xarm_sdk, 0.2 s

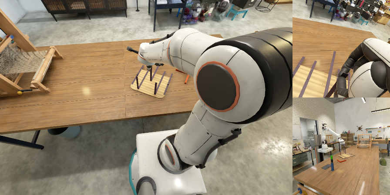R 608 43 231, 21 8 -98, 78 -62 11, 0, tips 24 58 154, 27 75 156, 9 64 89, -15 61 79, -31 59 72. Base. Camera 9 149 789, 53 -6 -85, -12 -99 0
arm.set_servo_cartesian([607.6, 43.2, 231.4, 173.3, -10.9, 52.7])
arm.set_gripper_position(0)
arm.move_thumb(24.2, 58.1, 153.7)
arm.move_index(26.6, 74.9, 155.7)
arm.move_middle(9.2, 64.3, 88.9)
arm.move_ring(-14.7, 60.9, 79.3)
arm.move_little(-31.5, 59.4, 72.1)
base.move(0.0, 0.0, 0.0)

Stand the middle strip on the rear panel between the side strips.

arm.set_servo_cartesian([606.9, 44.0, 232.1, 173.2, -10.9, 52.7])
arm.move_thumb(27.1, 69.2, 147.7)
arm.move_index(28.7, 63.4, 148.8)
arm.move_middle(9.2, 64.5, 88.5)
arm.move_ring(-15.0, 60.6, 79.4)
arm.move_little(-30.4, 59.3, 72.8)
base.move(-35.3, 25.1, 0.0)
